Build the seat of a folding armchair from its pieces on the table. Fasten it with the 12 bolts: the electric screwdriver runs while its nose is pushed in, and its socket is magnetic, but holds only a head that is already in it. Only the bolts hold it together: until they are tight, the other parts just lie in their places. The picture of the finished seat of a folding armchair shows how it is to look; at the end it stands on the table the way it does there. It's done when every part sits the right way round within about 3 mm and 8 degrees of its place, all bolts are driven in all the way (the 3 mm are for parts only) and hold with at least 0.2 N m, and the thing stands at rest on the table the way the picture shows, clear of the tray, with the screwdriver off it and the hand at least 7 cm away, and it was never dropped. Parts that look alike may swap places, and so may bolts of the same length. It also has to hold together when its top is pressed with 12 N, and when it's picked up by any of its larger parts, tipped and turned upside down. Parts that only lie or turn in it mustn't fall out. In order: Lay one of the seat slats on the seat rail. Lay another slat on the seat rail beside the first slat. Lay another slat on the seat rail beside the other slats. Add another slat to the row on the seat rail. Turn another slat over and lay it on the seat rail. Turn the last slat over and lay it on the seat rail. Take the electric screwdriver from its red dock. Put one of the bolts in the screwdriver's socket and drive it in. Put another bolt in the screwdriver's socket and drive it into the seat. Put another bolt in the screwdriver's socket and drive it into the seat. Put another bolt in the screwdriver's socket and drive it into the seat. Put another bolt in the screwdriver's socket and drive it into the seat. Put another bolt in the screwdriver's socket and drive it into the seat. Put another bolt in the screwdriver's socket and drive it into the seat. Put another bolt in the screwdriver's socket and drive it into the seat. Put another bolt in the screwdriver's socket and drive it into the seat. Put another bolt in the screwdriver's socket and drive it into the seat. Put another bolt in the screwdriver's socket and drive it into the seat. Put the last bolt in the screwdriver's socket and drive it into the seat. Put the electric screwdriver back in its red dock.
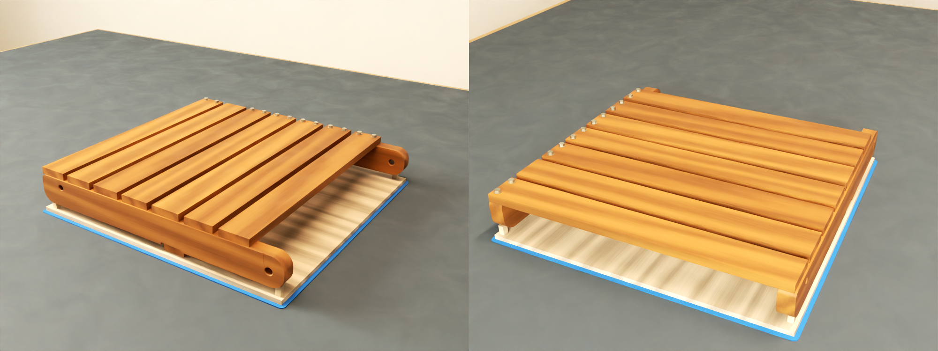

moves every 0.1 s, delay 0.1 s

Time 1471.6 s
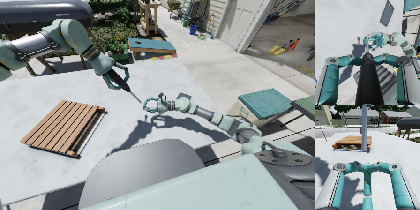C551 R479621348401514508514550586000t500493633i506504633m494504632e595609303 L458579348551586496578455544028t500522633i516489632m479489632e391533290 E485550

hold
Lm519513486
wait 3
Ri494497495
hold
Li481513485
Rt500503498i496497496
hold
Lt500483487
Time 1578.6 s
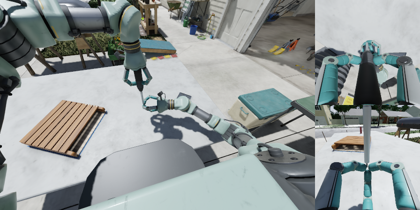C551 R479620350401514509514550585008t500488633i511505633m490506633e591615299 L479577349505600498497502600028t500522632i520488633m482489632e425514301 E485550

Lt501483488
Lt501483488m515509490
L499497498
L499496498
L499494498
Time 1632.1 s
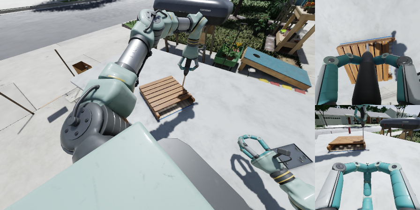C550 R598619300466514593584550523000t500492633i506504633m494503632e602614176 L547594405501600500577500436028t500522632i519489633m482489631e491528360 E550550

L499508498t500499500
L498510499m499500501
L498511499t500497499i495504498m502502500
L498512499t500495498i492506496m506504498
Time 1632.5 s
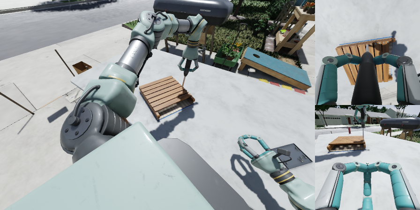C550 R598619300466514593584550523000t500492633i506504633m494503632e602614177 L547595405501600501577499436030t500523632i520487633m481488631e491529361 E550550

L498514499t500492497i489508494m510506495
L498516499t500496499i495504498m505503498
L497517500t500501500i500500501m499500500
L497519500
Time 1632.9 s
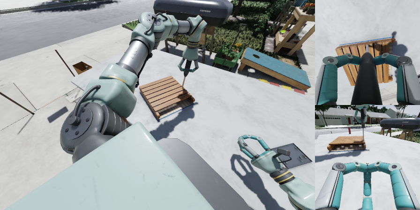C550 R599619300466513593584550523000t500492633i506504633m494503632e602614178 L548596406502600501577500436029t500522632i520487632m481489631e492530362 E550550

L497519500t500500501m500500501
L497520500t500494498i492506495m508505497
Lt500488494i483511488m516510490
L496521500t500483489i477515481m522513483
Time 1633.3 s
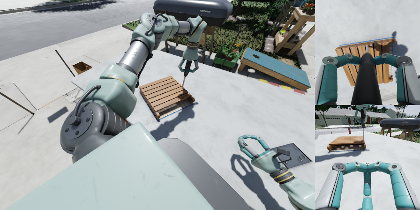C550 R599619300466513593584550523000t500492633i506504633m494503632e602614178 L548596406502600502577500436029t500522632i519487632m481489632e492531362 E550550

Lt500484490i478514482
hold
L496521501
hold
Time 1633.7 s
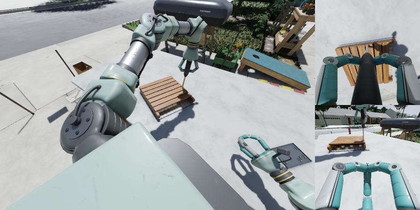C550 R599619301466513593584550523000t500492633i506504633m494503632e602614178 L548596406502600502577500436028t500521632i519487632m481489631e493531362 E550550

hold
hold
L496521500
hold
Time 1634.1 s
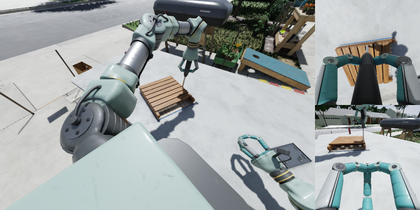C550 R599619301466513593584550523000t500492633i506504633m494503632e602614178 L548597406502600501577500436028t500521632i519487632m481489631e493531362 E550550

hold
hold
L496521501
hold
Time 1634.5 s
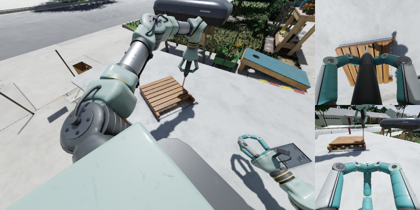C550 R599619301466513593584550523000t500492633i506504633m494503632e602614178 L548597406502600502577500436028t500521632i519487632m481489631e493531362 E550550

hold
hold
hold
L496521500
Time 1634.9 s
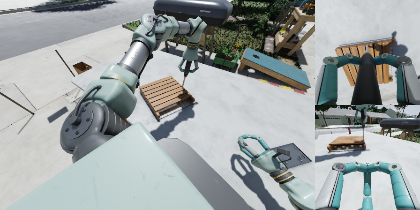C550 R599619301466513593584550523000t500492633i506504633m494503632e602614178 L548597406502600501577500436028t500521632i519487632m481489631e493531362 E550550

hold
hold
hold
hold
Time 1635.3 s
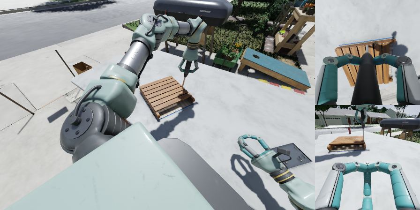C550 R599619301466513593584550523000t500492633i506504633m494503632e602614178 L548597406502600501577500436028t500521632i519487632m481489631e493531362 E550550

hold
L496521500
hold
hold
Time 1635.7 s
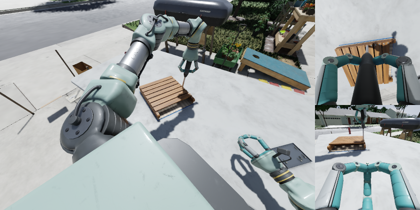C550 R599619301466513593584550523000t500492633i506504633m494503632e602614178 L548597406502600501577500436028t500521632i519487632m481489631e493531362 E550550

L496521501
hold
hold
L496521500
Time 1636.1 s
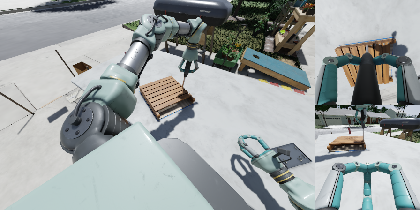C550 R599619301466513593584550523000t500492633i506504633m494503632e602614178 L548597406502600501577500436028t500521632i519487632m481489631e493531362 E550550

hold
L496521500
hold
hold
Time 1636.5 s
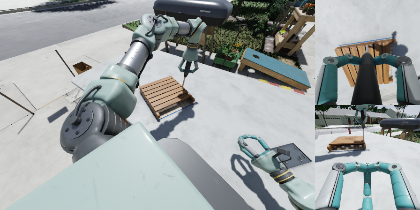C550 R599619301466513593584550523000t500492633i506504633m494503632e602614178 L548597406502600501577500436028t500521632i519487632m481489631e493531362 E550550

L496521501
hold
L496522500
hold
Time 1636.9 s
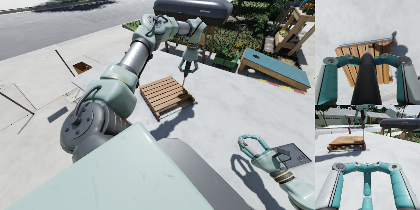C550 R599619301466513593584550523000t500492633i506504633m494503632e602614178 L548597406502600502577500436028t500521632i518486632m480490631e493532362 E550550

L496521500
hold
hold
hold
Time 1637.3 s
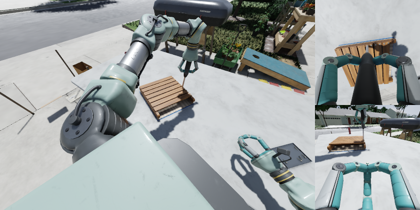C550 R599619301466513593584550523000t500492633i506504633m494503632e602614178 L548597406502600501577500436028t500521632i519487632m481489631e493531363 E550550

hold
hold
Le496523505
hold
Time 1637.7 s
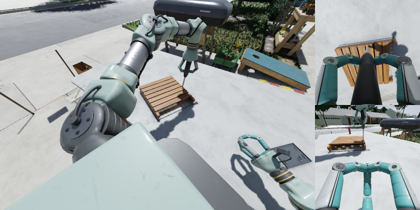C550 R599618301466513593584550523000t500492633i506504633m494503632e602614178 L548597406502600502577500436028t500521632i519487632m481489631e493531363 E550550

hold
hold
hold
hold
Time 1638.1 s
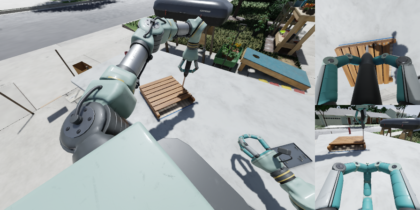C550 R599618301466513593584550523000t500492633i506504633m494503632e603614178 L548597406502600501577500436028t500521632i519487632m481489631e492534363 E550550

hold
hold
hold
hold
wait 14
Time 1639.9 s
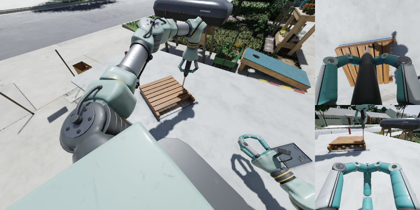C550 R599618301466513593584550523000t500492633i506504633m494503632e603614178 L548597406502600501577500436028t500521632i519487632m481489631e492534363 E550550

hold
hold
hold
hold
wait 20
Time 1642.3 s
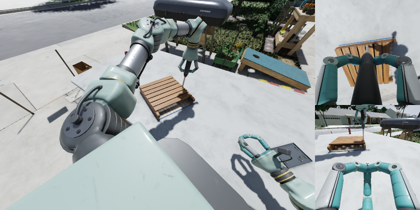C550 R599618301466513593584550523000t500492633i506504633m494503632e603614178 L548597406502600501577500436028t500521632i519487632m481489631e492534363 E550550

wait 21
R499493501 L497516500t500487493i482512487m518510488
R499482500 L497507500t500490494i486510490m514508491
R498485499 L497500500t500495497i492506495m508504496
R496503497 L497494500t500500499i499500500m501500500
R495515495 L497491499t500500499i500499500m500499500
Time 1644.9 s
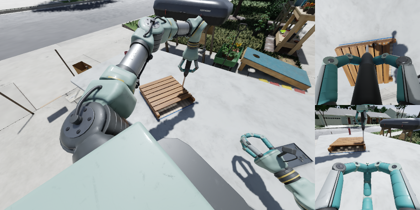C550 R599614300466514593584550523000t500492633i506504633m494503632e604611176 L547596405501600501577500436028t500522632i519487633m481489632e491533362 E550550

R496512495 L497492498i499500499m500500499
L498494498t500499499
Lm501501499
Lt500498500
